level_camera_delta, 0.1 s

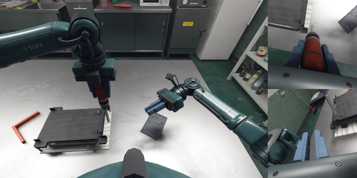R 60 408 302, -87 19 -45, -36 37 86, 12. L -108 311 301, 0 100 0, 100 0 3, 34. Base. Head 0 44. Camera 1384, 0 69 72, 100 0 0

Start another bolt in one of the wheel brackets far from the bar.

R500453518491499481500 L454494517500500500490 B500500500
